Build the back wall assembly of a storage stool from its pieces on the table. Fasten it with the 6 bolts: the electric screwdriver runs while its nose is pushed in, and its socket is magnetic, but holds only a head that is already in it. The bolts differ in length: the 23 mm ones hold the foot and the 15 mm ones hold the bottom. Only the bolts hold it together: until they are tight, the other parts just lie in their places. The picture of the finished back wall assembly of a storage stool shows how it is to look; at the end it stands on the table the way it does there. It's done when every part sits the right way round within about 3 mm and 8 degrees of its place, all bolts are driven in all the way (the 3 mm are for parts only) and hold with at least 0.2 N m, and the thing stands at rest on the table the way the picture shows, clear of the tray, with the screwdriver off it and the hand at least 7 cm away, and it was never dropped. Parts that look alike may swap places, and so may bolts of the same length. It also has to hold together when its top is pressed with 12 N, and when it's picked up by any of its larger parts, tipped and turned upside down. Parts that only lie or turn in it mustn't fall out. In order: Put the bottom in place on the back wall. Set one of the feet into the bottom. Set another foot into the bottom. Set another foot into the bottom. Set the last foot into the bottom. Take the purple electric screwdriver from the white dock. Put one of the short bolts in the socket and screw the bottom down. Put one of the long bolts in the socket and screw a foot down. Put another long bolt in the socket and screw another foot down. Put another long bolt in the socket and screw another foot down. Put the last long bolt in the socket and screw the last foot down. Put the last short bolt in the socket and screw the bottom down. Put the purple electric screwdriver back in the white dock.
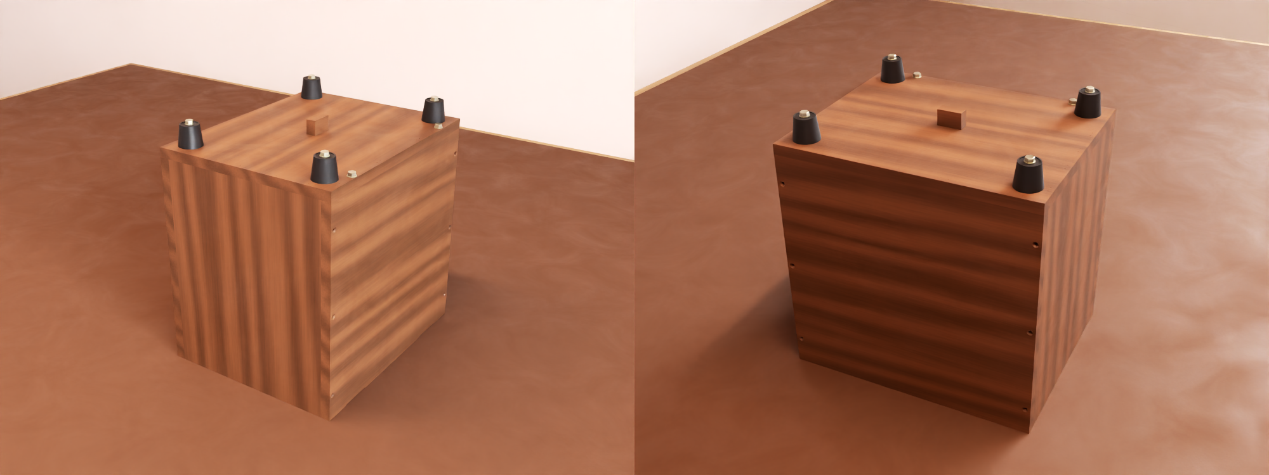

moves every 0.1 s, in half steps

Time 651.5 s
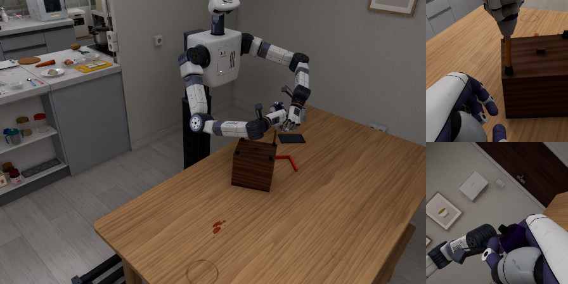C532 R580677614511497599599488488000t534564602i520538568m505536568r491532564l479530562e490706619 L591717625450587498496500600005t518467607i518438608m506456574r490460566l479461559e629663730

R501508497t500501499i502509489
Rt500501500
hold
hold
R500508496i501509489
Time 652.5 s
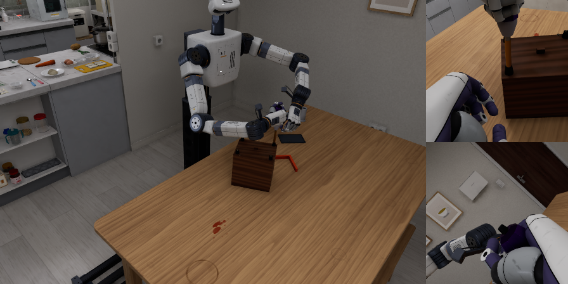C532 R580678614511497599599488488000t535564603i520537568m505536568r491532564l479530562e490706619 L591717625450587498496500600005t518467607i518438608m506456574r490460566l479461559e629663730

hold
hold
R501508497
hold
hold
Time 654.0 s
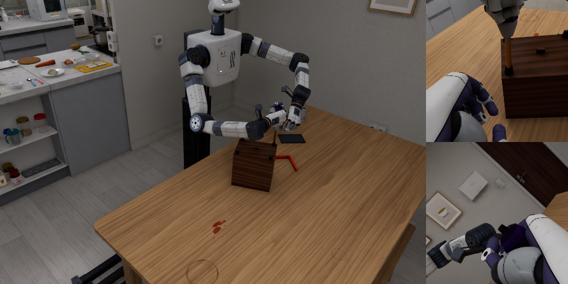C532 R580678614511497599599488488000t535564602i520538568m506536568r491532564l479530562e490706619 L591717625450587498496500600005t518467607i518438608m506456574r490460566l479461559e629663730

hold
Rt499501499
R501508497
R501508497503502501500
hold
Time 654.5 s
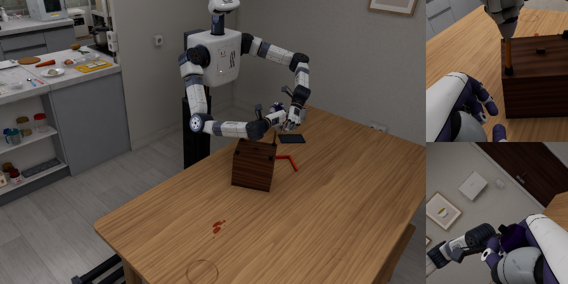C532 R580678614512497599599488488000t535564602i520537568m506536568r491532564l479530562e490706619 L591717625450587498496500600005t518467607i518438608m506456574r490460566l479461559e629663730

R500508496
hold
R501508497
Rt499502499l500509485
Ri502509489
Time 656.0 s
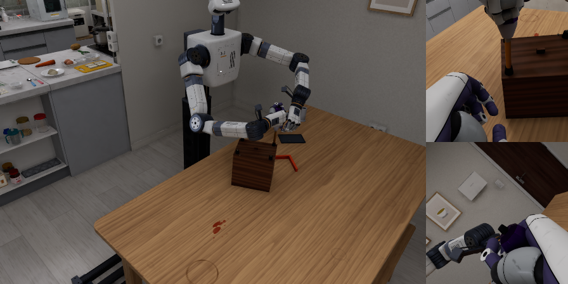C532 R580679614512498599599488488000t535563603i520537568m505536568r491532564l479530562e490707620 L591717625450587498496500600005t518467607i518438608m506456574r490460566l479461559e629663730

Ri500510490l499509485
hold
hold
Rt499502499
Ri501509489
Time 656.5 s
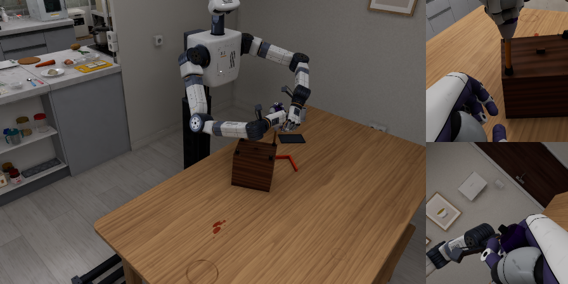C532 R580679614512498599599488488000t535564603i520538568m505536568r491532564l478530562e490707620 L591717625450587498496500600005t518467607i518438608m506456574r490460566l479461559e629663730

Rt499503498
Rm500510490l500509484
R497504499502500499500
R495502498501500497500t499503498
R489502501499500494500
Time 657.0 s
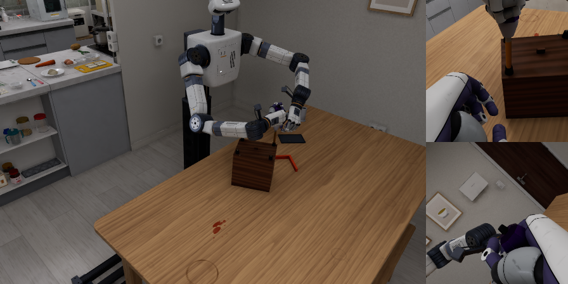C532 R579678614512498599598486488000t535564602i520538568m505536568r491532564l479530562e490707620 L591717625450587498496500600005t518467607i518438608m506456574r490460566l479461559e629663730

R486504503497500490500
R480504506495500487500t498503498
R479506507494500485500t498504498
R475508508493500483500i502509489
R473510509493500483500t500501499
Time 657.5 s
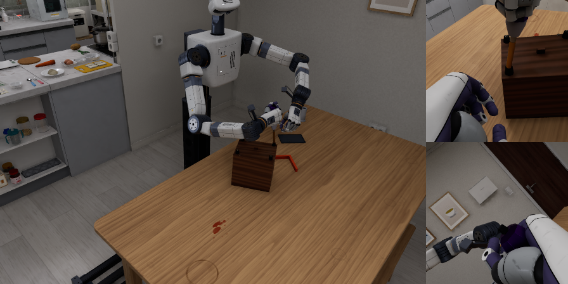C532 R574679617512502599596474489000t534565602i520538568m505536568r491532564l479530562e487710622 L591717625450587498496500600005t518467607i518438608m506456574r490460566l479461559e629663730

R473510509493500483500
R473510509493500483500t500501499
R474512511493500481500
R474514511493500481500i501509489
R474514511493500483500
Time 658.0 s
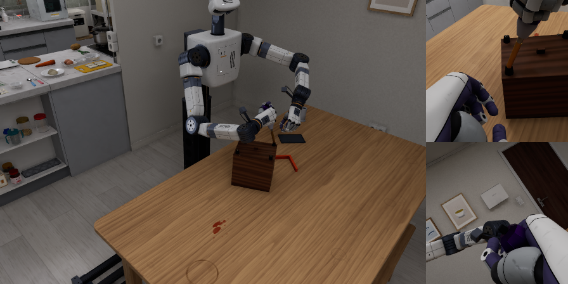C532 R569681619512506599591459491000t535564602i520537568m505536568r491532564l479530562e484713626 L591717625450587498496500600005t518467607i518438608m506456574r490460566l479461559e629663730

R475514508493500483500
R479512507494500485500
R481512507495500487500
R485510506496500488500m500509489
R488506504498500492500
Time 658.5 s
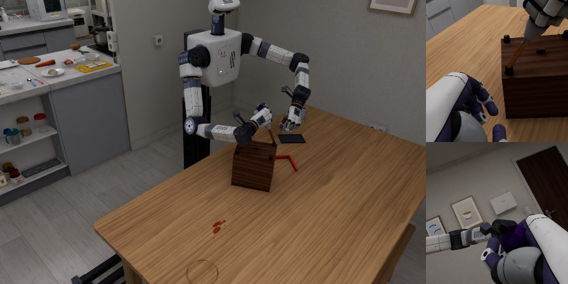C532 R563684621514510599584446494000t535564602i520537568m506536568r491532564l479530562e482716630 L591717624450587498496500600005t518467607i518438608m506456574r490460566l479461559e629663730

R494498501r499512488
R498492501
R500486500
R500478500
R498466501
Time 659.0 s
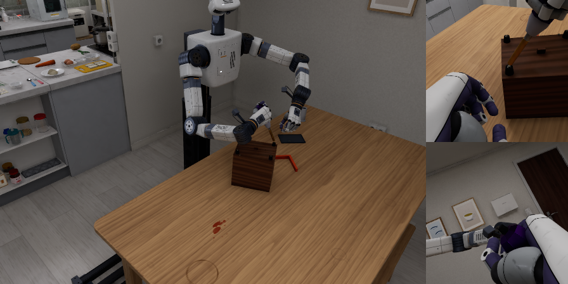C532 R563681621513509599584446494000t535564602i520537568m506536568r491532564l479530562e482716630 L591717624450587498496500600005t518467607i518438608m506456574r490460566l479461559e629663730

R500452500497500499500
R499438498
R499434498i500509489m500510490
R499454498
hold
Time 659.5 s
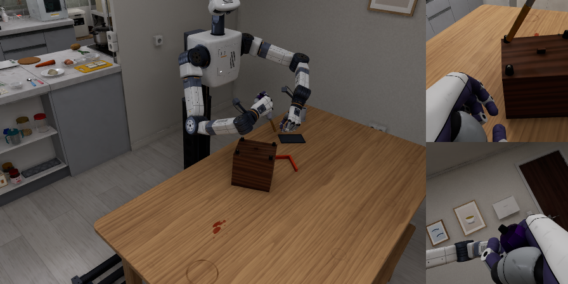C532 R563669621513510599584445494000t535564602i520538568m506536568r491532564l479530562e484713626 L591717624450587498496500600005t518467607i518438608m506456574r490460566l479461559e629663730

hold
Ri501509489
hold
Rt499502499
Rt499503499
Rt499502499
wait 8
Ri502509489
hold
hold
hold
Rt499501499i501509489
Rm499510490
hold
hold
hold
hold
Rl500509483
hold
hold
hold
hold
Rl500509484
hold
Rm500509489
hold
hold
Ri500509489
Rm500510490r498512488
hold
hold
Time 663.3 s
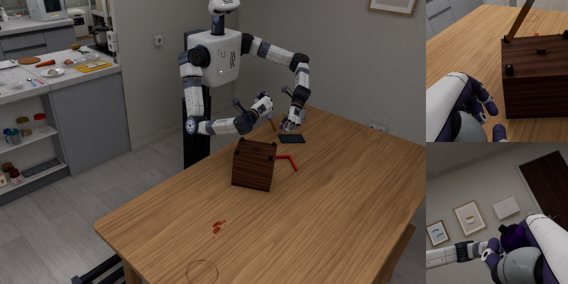C532 R563669621513510599584445494000t535564603i520537568m506536568r491532564l479530562e484713626 L591717624450587498496500600005t518467607i518438608m506456574r490460566l479461559e629663730

Ri501509489
Rt500502499
hold
hold
hold
Rt499501500
hold
hold
hold
hold
Ri502509489
hold
hold
Rr499512488
Ri501509489
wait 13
Rl500509485
hold
hold
Ri500509489
hold
B500496500
B500485500
Rt500502499i501509489 B500473500
B500467500
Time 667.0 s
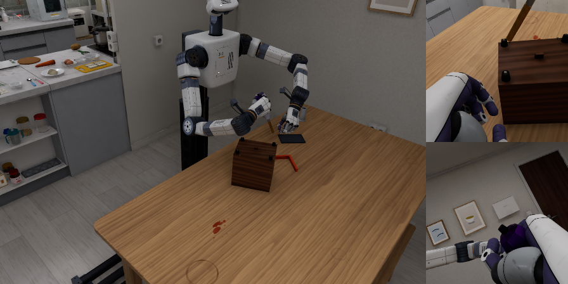C532 R560669618513510599584446494000t535564603i520537568m506536568r491532564l478530562e480713622 L588717621450587498496500600005t518467607i518438608m506456574r490460566l479461559e625663726

B500474500
hold
hold
hold
hold
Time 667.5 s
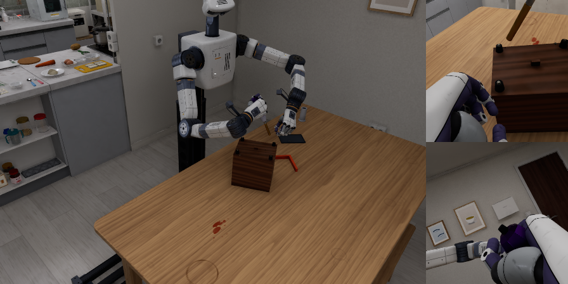C532 R555669613513510599584446494000t535564603i520537568m506536568r491532564l478530562e476713617 L583717616450587498496500600005t518467607i518438608m506456574r490460566l479461559e621663721

hold
hold
hold
Ri502509489
hold
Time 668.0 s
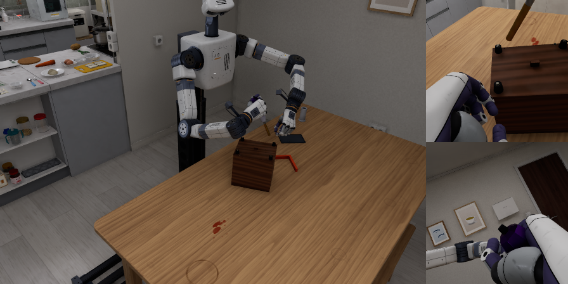C532 R554669612514510599584445494000t535564603i520537568m506536568r491532564l479530562e476713617 L583717616450587498496500600005t518467607i518438608m506456574r490460566l479461559e621663721

hold
hold
hold
Ri501509489
hold
